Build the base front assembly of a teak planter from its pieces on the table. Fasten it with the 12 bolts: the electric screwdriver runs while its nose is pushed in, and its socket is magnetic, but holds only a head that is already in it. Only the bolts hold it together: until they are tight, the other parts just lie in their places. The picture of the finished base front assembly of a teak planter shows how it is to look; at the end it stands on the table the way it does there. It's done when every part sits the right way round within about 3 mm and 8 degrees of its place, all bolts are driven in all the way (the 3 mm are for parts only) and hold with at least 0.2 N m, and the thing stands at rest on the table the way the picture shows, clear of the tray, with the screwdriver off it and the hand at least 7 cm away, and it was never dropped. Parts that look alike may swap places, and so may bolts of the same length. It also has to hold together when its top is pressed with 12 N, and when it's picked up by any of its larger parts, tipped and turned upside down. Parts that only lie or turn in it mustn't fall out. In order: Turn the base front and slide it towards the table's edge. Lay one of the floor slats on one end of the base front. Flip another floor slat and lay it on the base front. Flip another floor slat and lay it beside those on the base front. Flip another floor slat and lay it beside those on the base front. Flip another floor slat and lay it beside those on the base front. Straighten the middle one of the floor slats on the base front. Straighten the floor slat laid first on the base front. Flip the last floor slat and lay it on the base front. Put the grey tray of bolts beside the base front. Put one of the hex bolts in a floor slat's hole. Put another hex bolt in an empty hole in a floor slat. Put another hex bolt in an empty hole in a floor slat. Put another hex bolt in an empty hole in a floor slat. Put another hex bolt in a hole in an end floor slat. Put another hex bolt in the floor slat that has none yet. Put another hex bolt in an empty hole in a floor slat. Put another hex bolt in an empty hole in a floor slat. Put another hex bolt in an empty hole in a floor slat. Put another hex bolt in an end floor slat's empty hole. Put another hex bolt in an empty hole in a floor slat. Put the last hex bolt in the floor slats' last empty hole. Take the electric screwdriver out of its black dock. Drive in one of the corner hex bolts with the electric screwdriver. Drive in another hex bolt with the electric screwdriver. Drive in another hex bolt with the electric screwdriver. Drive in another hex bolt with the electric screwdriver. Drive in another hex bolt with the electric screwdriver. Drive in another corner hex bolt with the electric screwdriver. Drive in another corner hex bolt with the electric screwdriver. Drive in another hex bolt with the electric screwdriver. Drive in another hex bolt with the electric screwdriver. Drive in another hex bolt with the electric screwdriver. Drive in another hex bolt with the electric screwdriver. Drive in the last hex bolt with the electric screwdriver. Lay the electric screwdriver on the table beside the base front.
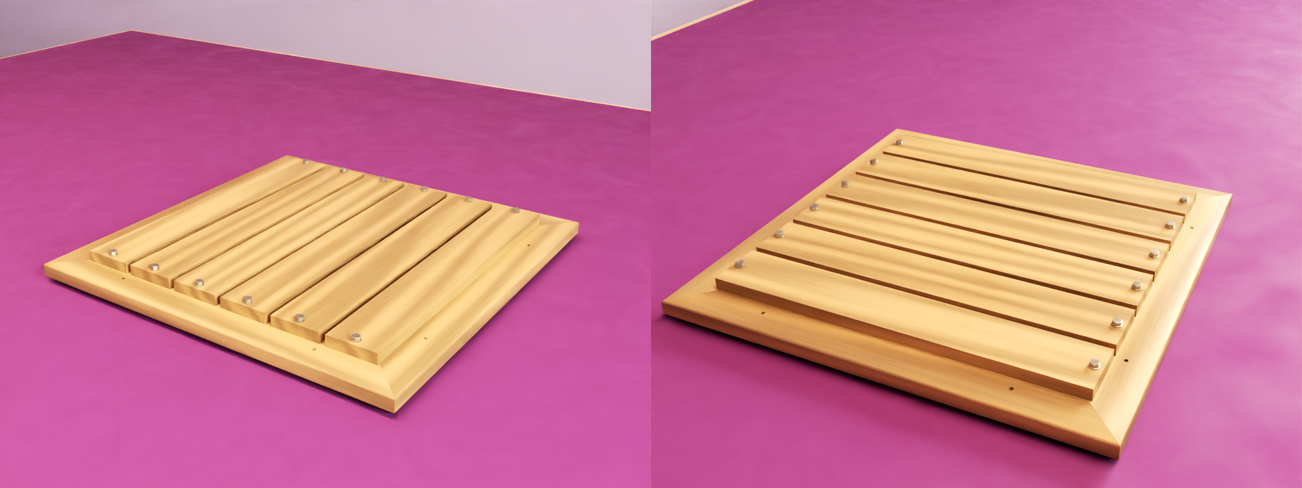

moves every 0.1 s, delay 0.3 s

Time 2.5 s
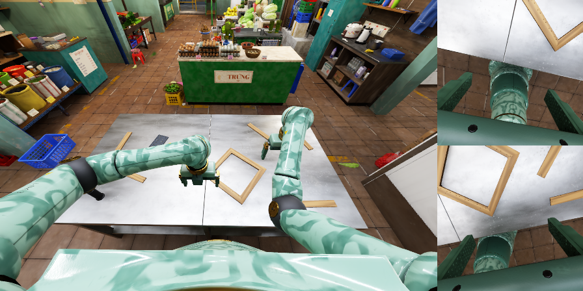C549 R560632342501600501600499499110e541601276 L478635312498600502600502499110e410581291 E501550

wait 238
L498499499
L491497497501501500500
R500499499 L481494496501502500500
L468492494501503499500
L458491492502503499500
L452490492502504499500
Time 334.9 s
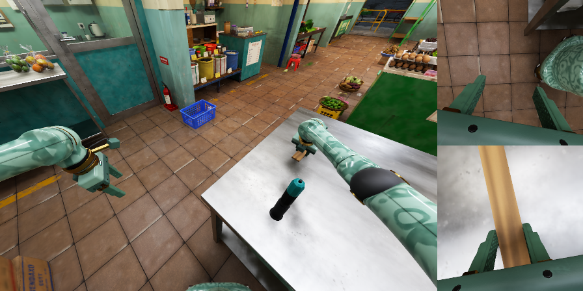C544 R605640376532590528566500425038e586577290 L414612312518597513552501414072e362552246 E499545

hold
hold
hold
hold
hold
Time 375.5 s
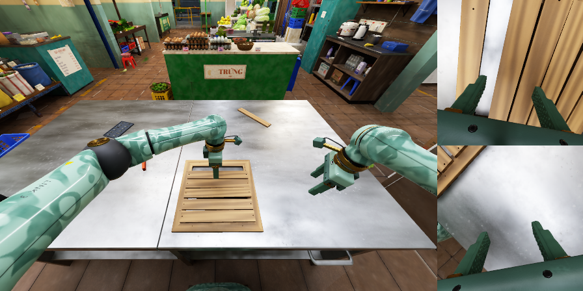C544 R576612315481597511549500587064e628566250 L491626338504600496503496400072e428563299 E499545

L452491482501491497500
L452491483501491498500
L451491484502491498500
L451492484502491497500
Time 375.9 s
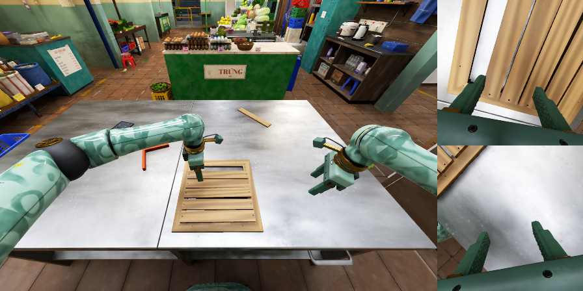C544 R576612315481597511549500587064e628566250 L474621332508600500515499401072e404560293 E499545

L452493483501491497500
L451494483501490497500
L452494485501490497500
L452493485501491497500
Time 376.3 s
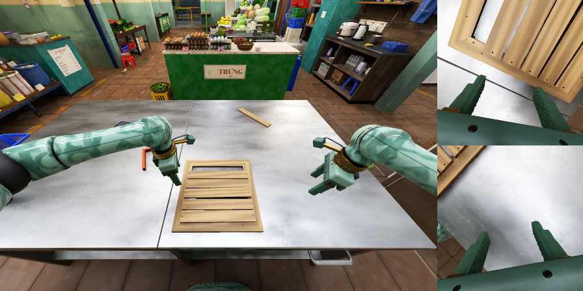C544 R576612315480597511549500587064e628566250 L456618326511599505526502403072e389558284 E499545

L453492485501492497500
L454492485501492497500
L456493485500492497500
L466494488500493497500
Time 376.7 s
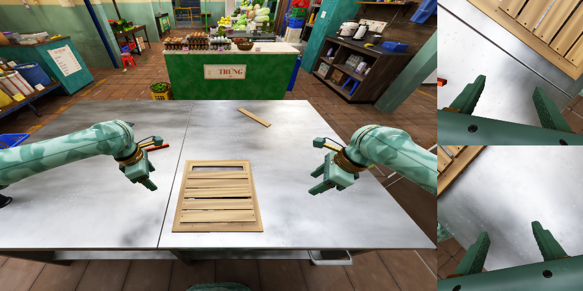C544 R576612315481597511549500587064e628566250 L433615318515598509541502409072e369554262 E499545

L477497491500495498500
L488498495
hold
hold
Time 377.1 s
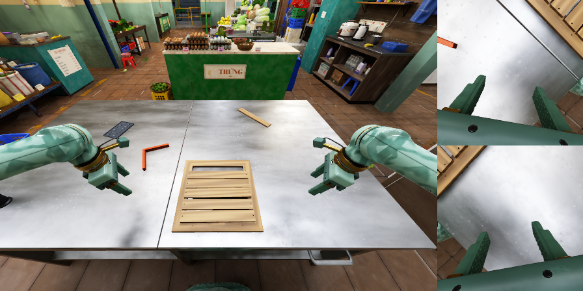C544 R576612315481597511549500587064e628566250 L416612313518598512550501414072e362549248 E499545

hold
hold
hold
hold
hold
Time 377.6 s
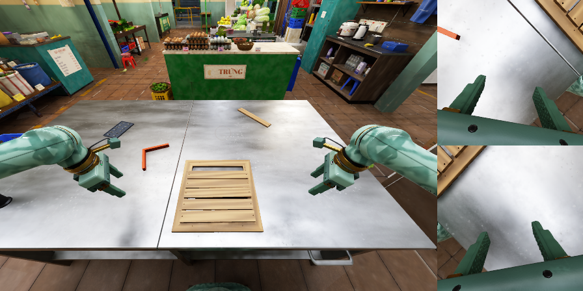C544 R576612315481597511549500587064e628566250 L414612312518598512551501414072e362549247 E499545

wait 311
R496500500500502500533
R488500500499505499500
R477501501497509499500
R465502502496514499500
R457503502495518498500
R453504502495521498500
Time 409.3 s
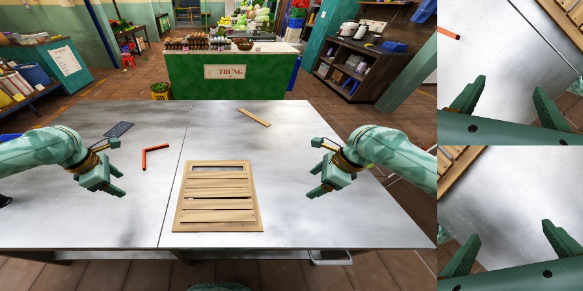C544 R573612315482598511553501585097e626569254 L414612312518598512551501414072e362549247 E499545

R452504502496522498500e469514537
R450502502496522498500
R447502502496522498500
R446504503496522498500
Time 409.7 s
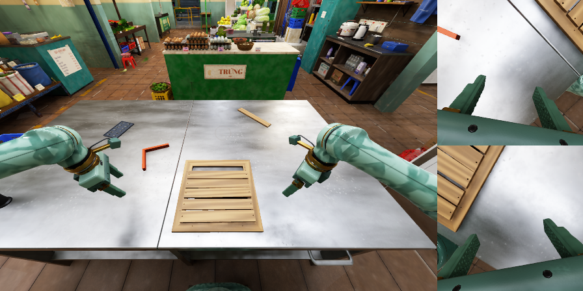C544 R555614316487599508574504567097e615575268 L414612312518598512551501414072e362549247 E499545

R448506504496522497500e456502534
R449505505496522497500
R451505505497521498500
R453506503498520498500
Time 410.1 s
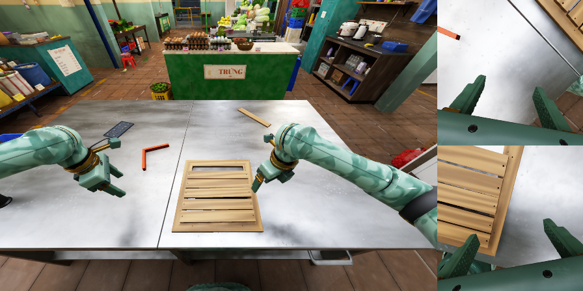C544 R533616317494600505592504540097e597576285 L414612312518598512551501414072e362549247 E499545

R460511502498518498500e460504514
R473518501499512499500
R485526501500507500500
R494530501
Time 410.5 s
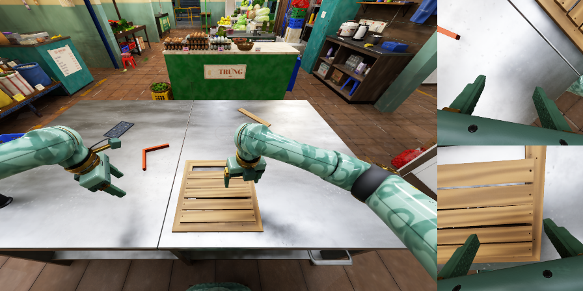C544 R513619318500600502599500510097e578575294 L414612312518598512551501414072e362549247 E499545

R499529500
R501522499
R501513499
R501505500
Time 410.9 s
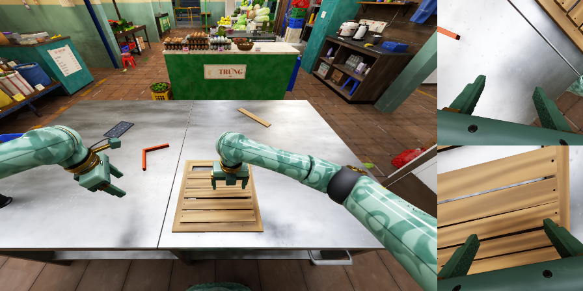C544 R507630318501600501600499501097e572582292 L414612312518598512551501414072e362549247 E499545

hold
hold
hold
hold
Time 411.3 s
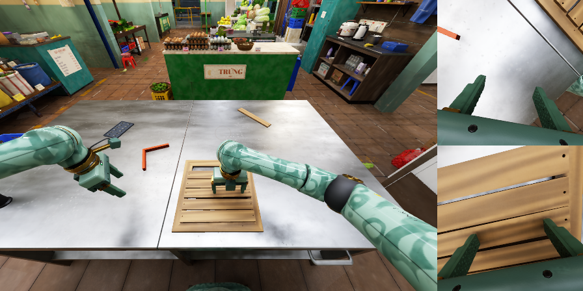C544 R507634318501600501600499501097e572584290 L414612312518598512551501414072e362549247 E499545

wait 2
R500500499
R500501499
hold
R500501500
R500501500
hold
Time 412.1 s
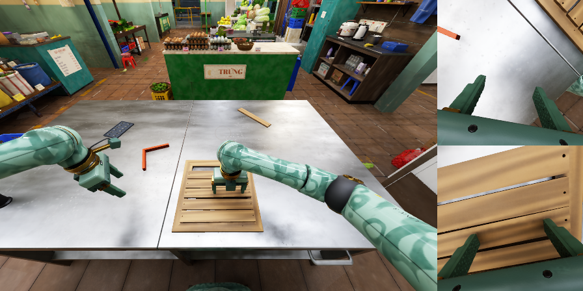C544 R507635318501600501600499501097e573584290 L414612312518598512551501414072e362549247 E499545

R501501499
R501502499
hold
hold
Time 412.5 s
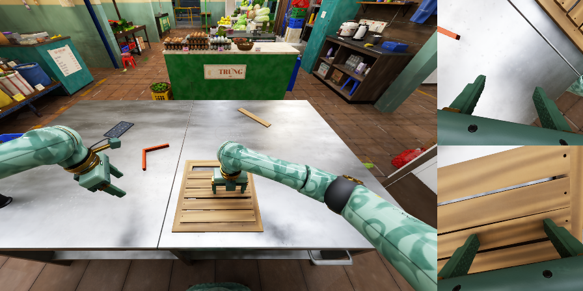C544 R507635318501600501600499501097e573585290 L414612312518598512551501414072e362549247 E499545

R500502499
R500501499499501500500
R500501498
R500501498
